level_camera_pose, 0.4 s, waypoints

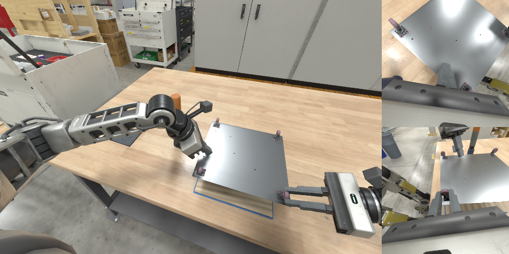R 237 374 161, -84 44 31, 27 -16 95, 18. L 52 380 306, 57 81 12, 20 1 -98, 0. Base. Head 19 43. Camera 510, 0 68 74, 100 0 0
R559593290416544531527484595018 L513595327557581512520501402000 B500500500 E500500

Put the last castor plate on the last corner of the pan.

R559594290415543531526483595009 L513596327557582511519500402000
